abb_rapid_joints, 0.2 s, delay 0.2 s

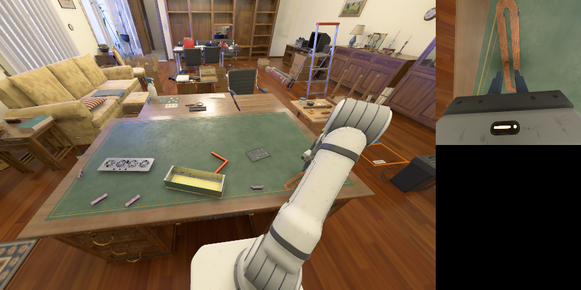R joints 47 40 97 0 43 18, 450 -416 58, 1 0 -100, 91 42 1, 26. Torso joints 430. Base. Camera 7 140 709, 74 -9 -66, -12 -99 0
MoveAbsJ [46.9,39.8,96.7,0.3,43.5,17.6], vmax, fine, tool0;
g_MoveTo 25.8;
Set_torso [430.0];
Set_base [0.0,0.0,0.0];

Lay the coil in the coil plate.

MoveAbsJ [46.7,42.5,98.8,0.4,38.6,17.4], vmax, fine, tool0;
g_MoveTo 23.6;
